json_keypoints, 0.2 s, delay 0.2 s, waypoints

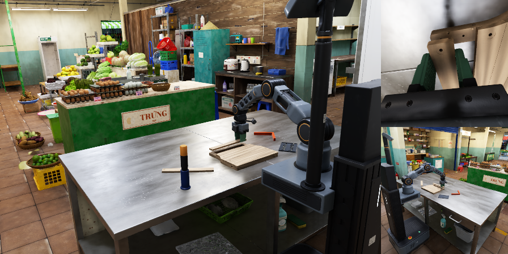R 631 -86 813, 0 -2 -100, -100 -3 0, 33. Base. Camera -700 1111 1415, 81 -51 -28, -54 -84 -4
{"arm": {"points": [631.7, -84.2, 933.4, 657.9, -85.5, 813.3, 604.5, -86.9, 813.5]}, "base": [0.0, 0.0, 0.000]}

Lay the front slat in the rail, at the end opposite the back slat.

{"arm": {"points": [632.2, -84.0, 932.9, 641.4, -85.6, 812.8, 621.0, -86.0, 813.0]}}
